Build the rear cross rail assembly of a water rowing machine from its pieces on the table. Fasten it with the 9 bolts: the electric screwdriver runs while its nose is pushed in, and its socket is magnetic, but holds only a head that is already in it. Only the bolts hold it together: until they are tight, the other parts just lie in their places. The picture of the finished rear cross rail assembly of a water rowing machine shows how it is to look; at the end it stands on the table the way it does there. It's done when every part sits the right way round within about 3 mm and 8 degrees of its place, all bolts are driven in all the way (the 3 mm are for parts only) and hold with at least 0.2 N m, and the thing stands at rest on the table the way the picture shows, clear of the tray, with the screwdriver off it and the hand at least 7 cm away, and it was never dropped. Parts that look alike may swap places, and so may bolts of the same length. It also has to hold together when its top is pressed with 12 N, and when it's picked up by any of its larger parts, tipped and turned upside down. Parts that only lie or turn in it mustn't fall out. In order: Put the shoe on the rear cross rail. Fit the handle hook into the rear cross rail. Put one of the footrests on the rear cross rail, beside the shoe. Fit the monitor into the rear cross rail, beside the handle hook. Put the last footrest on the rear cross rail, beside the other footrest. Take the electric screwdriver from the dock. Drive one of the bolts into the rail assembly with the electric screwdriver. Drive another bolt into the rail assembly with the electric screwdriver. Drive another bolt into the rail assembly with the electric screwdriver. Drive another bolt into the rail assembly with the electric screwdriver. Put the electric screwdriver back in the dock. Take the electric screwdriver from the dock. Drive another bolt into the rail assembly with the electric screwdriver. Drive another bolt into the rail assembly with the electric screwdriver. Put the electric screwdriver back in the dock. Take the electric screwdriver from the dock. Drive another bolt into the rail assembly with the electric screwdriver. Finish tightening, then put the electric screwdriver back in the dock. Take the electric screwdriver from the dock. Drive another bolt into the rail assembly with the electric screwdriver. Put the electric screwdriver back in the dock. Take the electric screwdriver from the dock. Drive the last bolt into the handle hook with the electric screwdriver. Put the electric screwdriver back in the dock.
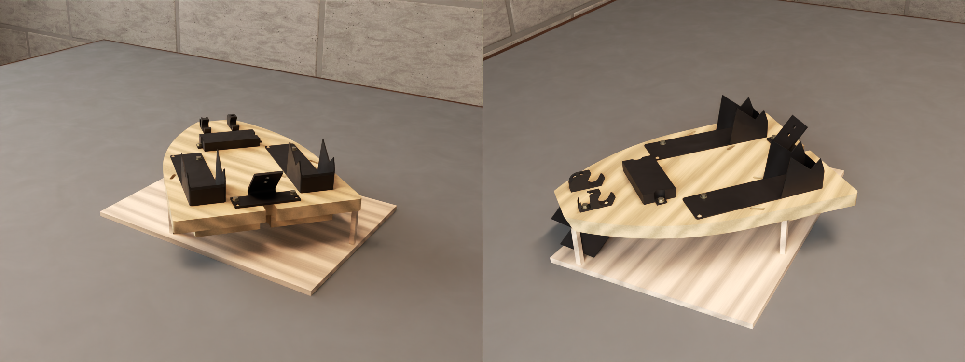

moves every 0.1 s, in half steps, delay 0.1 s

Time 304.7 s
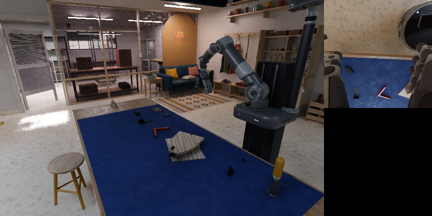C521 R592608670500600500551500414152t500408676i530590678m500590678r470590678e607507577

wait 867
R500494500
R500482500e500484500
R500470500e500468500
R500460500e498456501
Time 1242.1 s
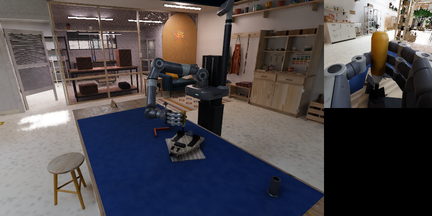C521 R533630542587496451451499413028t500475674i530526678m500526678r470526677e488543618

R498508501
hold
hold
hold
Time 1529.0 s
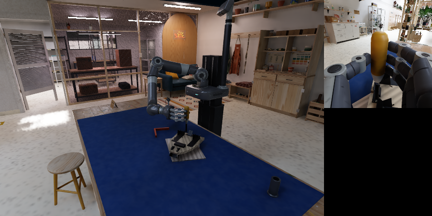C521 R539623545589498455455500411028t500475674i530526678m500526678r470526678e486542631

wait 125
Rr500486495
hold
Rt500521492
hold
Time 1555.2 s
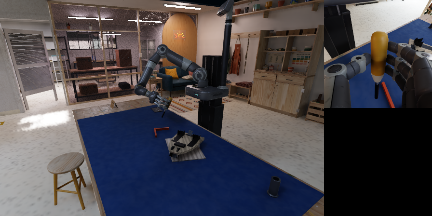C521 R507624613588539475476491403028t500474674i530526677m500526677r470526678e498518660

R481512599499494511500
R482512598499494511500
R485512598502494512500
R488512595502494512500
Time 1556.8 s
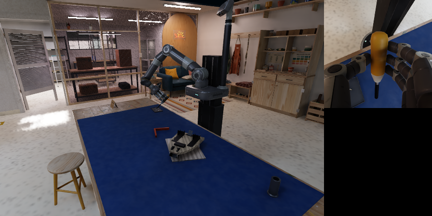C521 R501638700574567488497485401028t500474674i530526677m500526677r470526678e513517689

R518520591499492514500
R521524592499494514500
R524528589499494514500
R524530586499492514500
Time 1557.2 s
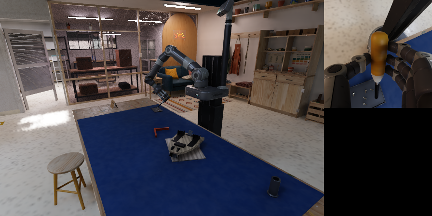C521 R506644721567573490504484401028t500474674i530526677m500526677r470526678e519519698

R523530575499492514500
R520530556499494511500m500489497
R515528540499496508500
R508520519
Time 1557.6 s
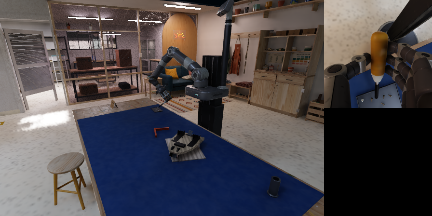C521 R511652739560580492510482402028t500474674i530526677m500526677r470526678e525523707

R501512504
R497504500
R497500500501498502500
R500500500
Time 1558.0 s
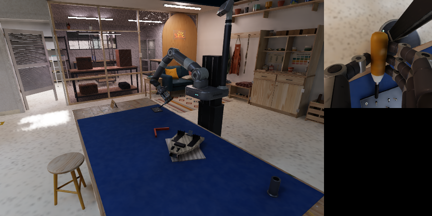C521 R511655740559580492511482402028t500474674i530526677m500526677r470526678e525525708

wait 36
Ri500487496
hold
hold
hold
hold
hold
hold
hold
hold
hold
hold
hold
hold
hold
hold
Rr500486496
hold
hold
hold
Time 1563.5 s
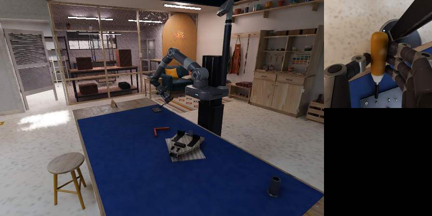C521 R511655740559580493512483402028t500474675i530526677m500526677r470526678e525524708

hold
hold
Rt500522491
hold
hold
hold
hold
hold
hold
hold
hold
hold
hold
hold
hold
Rr500486495
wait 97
Ri500488496
hold
hold
hold
hold
hold
hold
hold
hold
hold
hold
hold
hold
hold
hold
hold
hold
hold
hold
hold
hold
hold
hold
hold
hold
hold
hold
hold
hold
hold
hold
hold
Rr500485495
hold
hold
hold
hold
Ri500488497
hold
hold
hold
hold
hold
hold
hold
hold
hold
hold
hold
hold
hold
hold
hold
hold
hold
hold
hold
hold
hold
hold
hold
Rm500490497
hold
Ri500487496
hold
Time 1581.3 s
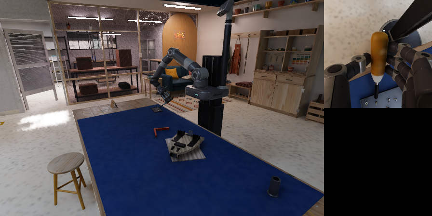C521 R511655740559580493512483402028t500474674i530526678m500526678r470526678e525524708

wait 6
R500498500498502501500
R495500497490510500500
R491504495483516498500
R489510496487512500500
R489510496
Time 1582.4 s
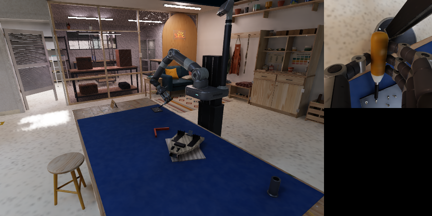C521 R510656739558579482504475403028t500474674i530526678m500526678r470526678e525530711

R491504495
R493502498500500500500
R493500498
R492498496
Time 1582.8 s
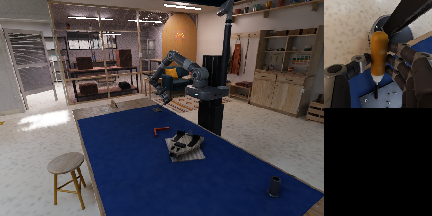C521 R508657739558579481504474403028t500474674i530526678m500526678r470526678e524531711

R489498496
R487498497
R486498499
R483498498
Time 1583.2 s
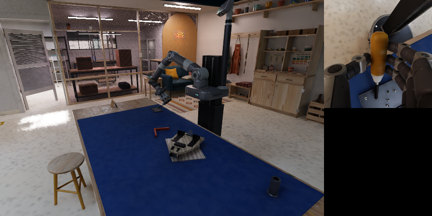C521 R506657738558579481504474403028t500474674i530526678m500526678r470526678e523532710

R480498498
R479498497
R478498495
R478498492
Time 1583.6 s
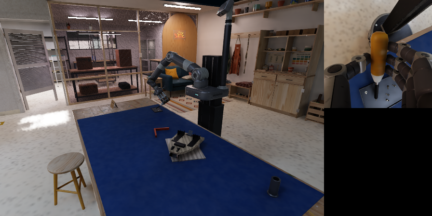C521 R501657737558579481504474403028t500474674i530526678m500526678r470526678e520534709

R479498494
R479498494
R481498495e494510499
R483498496
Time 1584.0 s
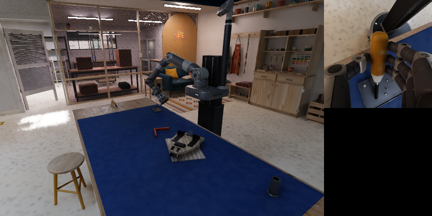C521 R496657736558579481504474403028t500474674i530526678m500526678r470526678e518536708

R487498497
R489498499
R492498499
R495498497500502500500
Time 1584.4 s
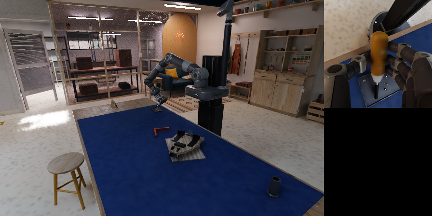C521 R494657736558579481504474403028t500474674i530526678m500526678r470526678e517538708

R498496488500512500500
R501496476500522500500
R503496469500530500500
R505498465500534500500
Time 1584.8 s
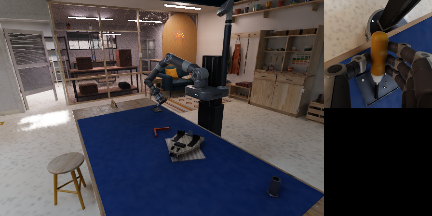C521 R493657732556579474492474404028t500474674i530526678m500526677r470526678e518537709

R502498465498534501500
R499496464498534501500
R495496465500534500500
R492496465500536500500
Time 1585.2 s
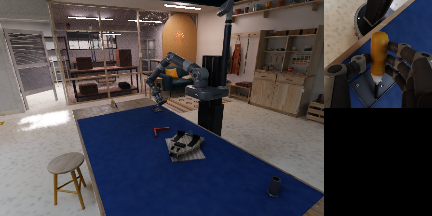C521 R493657724547579461467474409028t500474674i530526678m500526677r470526678e522534711

R492496468498536501500
R491496471498534501500e526488515
R488496473500534500500
R486498473500534500500
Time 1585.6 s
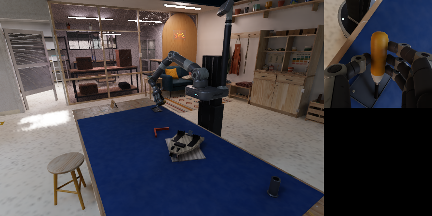C521 R491656716535579449444475421028t500474674i530526678m500526677r470526678e527532713

R483500473498534501500
R482500476500536503500
R481498477501534502500
R481498480500532500500
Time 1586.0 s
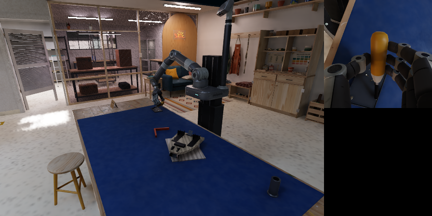C521 R486657710520579442425474439028t500474674i530526678m500526677r470526678e531529714

R484498487498520501500
R493498498498508501500
R496500508
R497500513
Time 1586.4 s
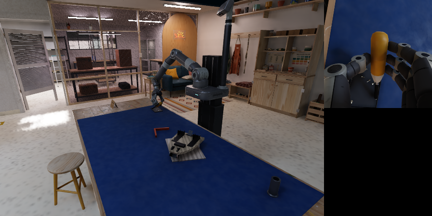C521 R484657708512579440418474449028t500474674i530526678m500526677r470526678e532528715

R496500514
R496500514
R495500512
R495500512
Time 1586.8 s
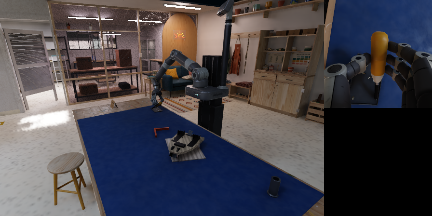C521 R483657711512579440418474450028t500474674i530526678m500526677r470526678e531530716

R495498509
R498498507500498500500
R507500512500488500500
R514500520500478500500
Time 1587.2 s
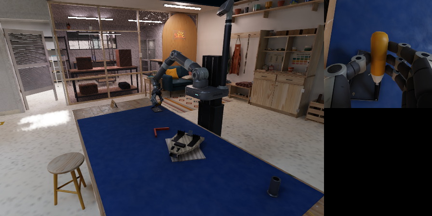C521 R482657713512579440418474449028t500474674i530526678m500526677r470526677e531531716

R517498527500470500500
R519498529500468500500
R512498518500480500500
R507496505502492499500
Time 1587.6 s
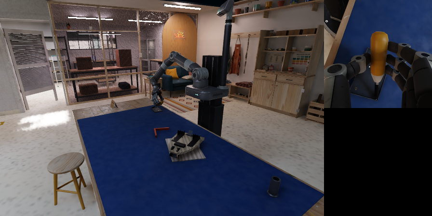C521 R486657719525579444432473432028t500474674i530526678m500526677r470526678e528534716

R507492499
R509490495
R511488491
R512486490
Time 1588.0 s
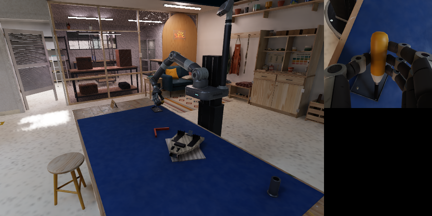C521 R488656718526579445433474431028t500474674i530526678m500526677r470526678e529532715

R509490492
hold
hold
hold
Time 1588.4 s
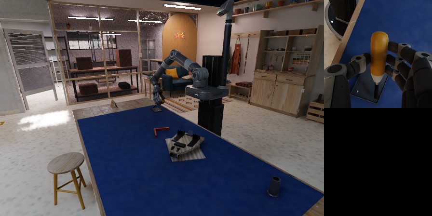C521 R489654717526579445433474431028t500474674i530526678m500526677r470526678e530530715

hold
hold
hold
hold
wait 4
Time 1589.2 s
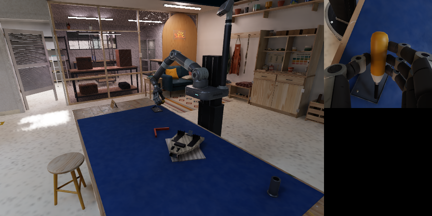C521 R489654717526579445433474431028t500474674i530526678m500526677r470526678e530530715

hold
hold
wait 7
Rm500490498
hold
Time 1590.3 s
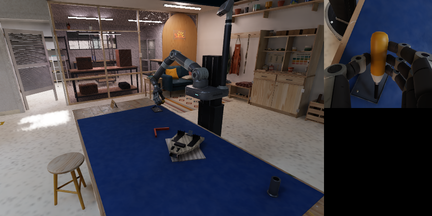C521 R489654717526579445433474431028t500474674i530526678m500526678r470526678e530530715

hold
Rm500490497
hold
hold
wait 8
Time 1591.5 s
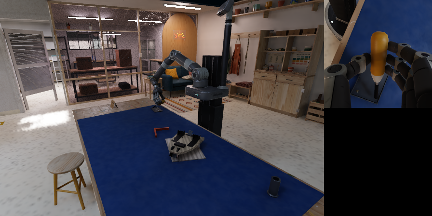C521 R489654717526579445433474431028t500474674i530526678m500526678r470525678e530530715

hold
hold
hold
hold
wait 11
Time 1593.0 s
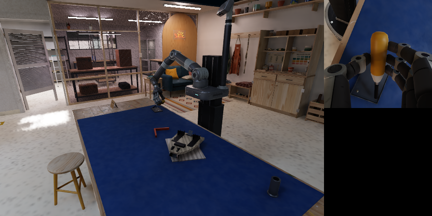C521 R489654717526579445433474431028t500474674i530526678m500526678r470525678e530530715

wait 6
Rr500486495
hold
hold
hold
hold
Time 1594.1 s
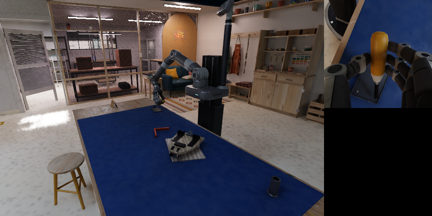C521 R489654717526579445433474431028t500474674i530526678m500526678r470526678e530530715

hold
hold
hold
hold
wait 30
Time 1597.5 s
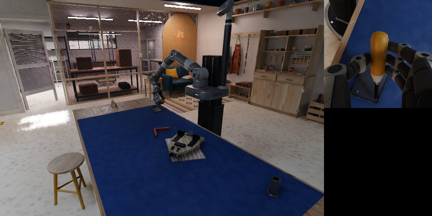C521 R489654717526579445433474431028t500474674i530526678m500526678r470526678e530530715

hold
hold
hold
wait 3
Rm500489497
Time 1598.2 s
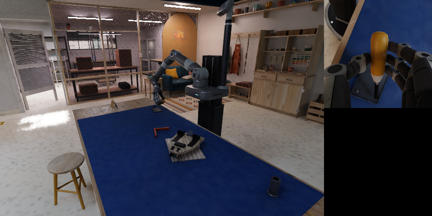C521 R489654717526579445433474431028t500474674i530526678m500526678r470526678e530530715

hold
hold
hold
hold
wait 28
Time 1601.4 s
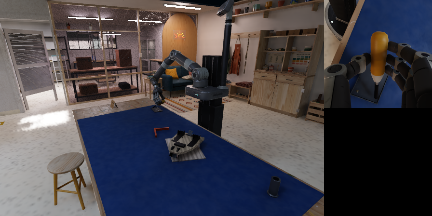C521 R489654717526579445433474431028t500474674i530526678m500526678r470526678e530530715

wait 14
Rm500489496
hold
hold
hold
hold
hold
hold
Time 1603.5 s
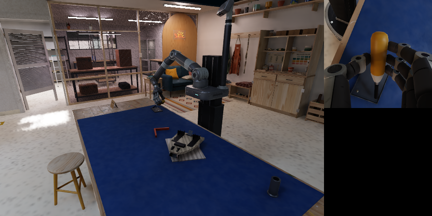C521 R489654717526579445433474431028t500474674i530526678m500526678r470525677e530530715

hold
Rm500489497
hold
hold
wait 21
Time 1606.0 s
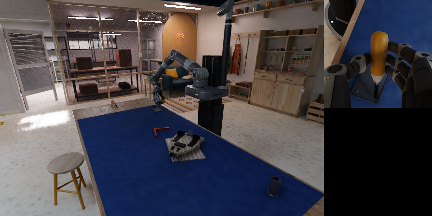C521 R489654717526579445433474431028t500474674i530526678m500526678r470525677e530530715

hold
hold
hold
hold
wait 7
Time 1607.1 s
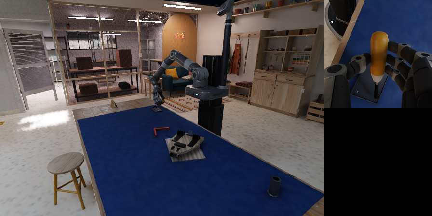C521 R489654717526579445433474431028t500474674i530526678m500526678r470525677e530530715

hold
hold
hold
hold
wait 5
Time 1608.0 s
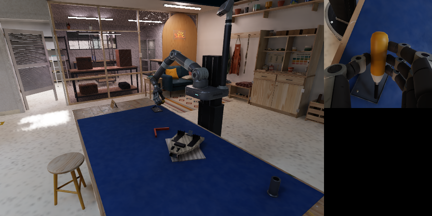C521 R489654717526579445433474431028t500474674i530526678m500526678r470525677e530530715

hold
hold
hold
hold
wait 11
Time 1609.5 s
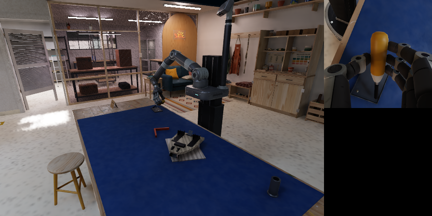C521 R489654717526579445433474431028t500474674i530526678m500526678r470525677e530530715

hold
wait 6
R500494497
R499490493499500498500
R493482479496498498500
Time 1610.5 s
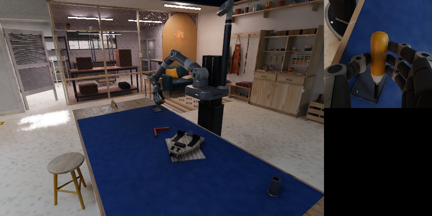C521 R489653716527579444432474431028t500474674i530526678m500526678r470525677e530530714

R488474461494496499500
R482468437493496498500
R477468418491496495500
R472470409488494495500
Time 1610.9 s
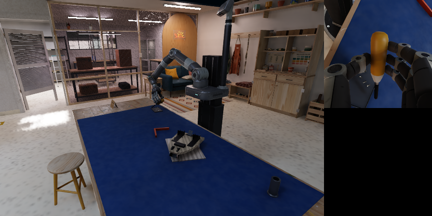C521 R486648706529576442434472430028t500474674i530526678m500526678r470525677e528527712

R476472408488494495500
R480474407488494495500
R486474405486494493500
R490476407488494492500t500522492
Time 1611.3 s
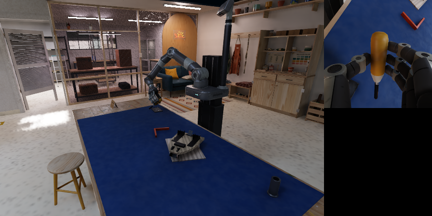C521 R481642685535569437436469430028t500474674i530526678m500526678r470525677e523524706

R492478405488494492500
R496478407488494492500e483500486
R497478409488494492500
R502476408488494492500r500487496
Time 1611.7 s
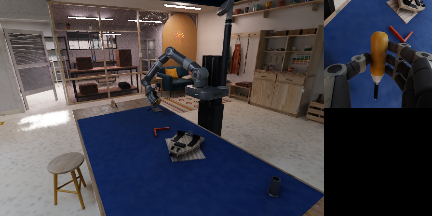C521 R480637661544559433437467430028t500474675i530526678m500525678r470525677e517523700

R505476405488496492500
R508474406490496490500
R510476409490494490500
R512478407490494490500
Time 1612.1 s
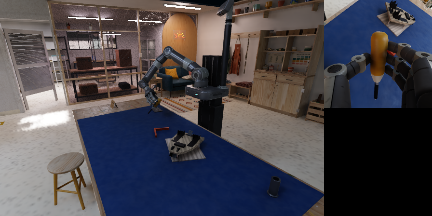C521 R482632640551550430438465430028t500474675i530526678m500525678r470525677e512523695

R516478406491496489500
R520478408491496486500t500522491
R524476407490496488500
R526476406491496489500
